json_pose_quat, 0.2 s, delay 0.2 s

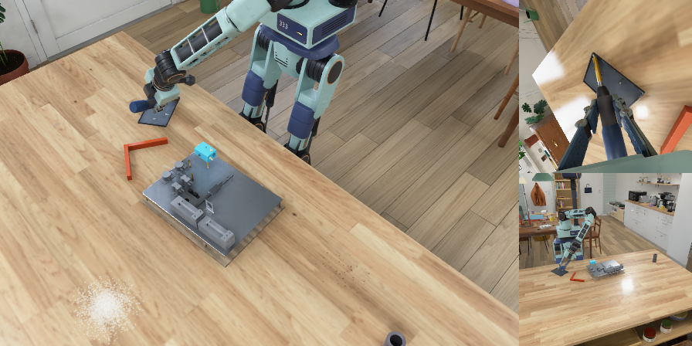R 490 -129 821, -4 -58 -82, 12 81 -58, 29. Base. Camera 1016 913 1765, -45 -48 -75, -72 69 0
{"arm": {"position": [0.490, -0.129, 0.821], "rotation": [0.000, -0.063, -0.951, 0.303], "gripper": 0.029}, "base": [0.000, 0.000, 0.000]}

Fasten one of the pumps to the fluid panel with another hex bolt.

{"arm": {"position": [0.487, -0.123, 0.821], "rotation": [-0.007, -0.036, -0.952, 0.304], "gripper": 0.000}}
